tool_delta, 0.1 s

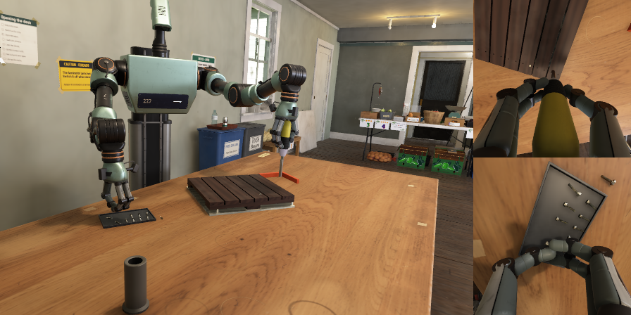R -331 379 926, 7 100 -5, 83 -9 -56, 0, tips 0 -4 128, 12 4 130, -12 2 129. L 172 191 1152, -5 100 1, 80 4 60, 23, tips 0 25 145, 12 -13 146, -12 -17 146. Base. Camera 1168, 1 21 98, 100 -5 0

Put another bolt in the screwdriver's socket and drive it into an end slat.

R500500485t500506496i500493496m500494497 L500500499500500500485t500477491i500514494m500517493 B500500500
